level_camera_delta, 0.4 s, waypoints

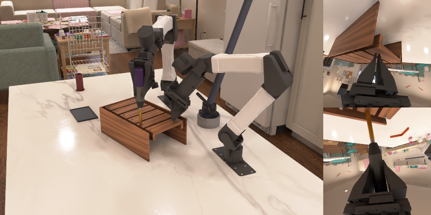R -79 445 1158, -21 50 -84, 97 0 -24, 30. L 48 558 1200, -62 78 6, -10 0 -100, 5. Camera 1443, 0 40 92, 100 0 0

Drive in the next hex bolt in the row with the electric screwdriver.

R501496501500494501490 L500500500
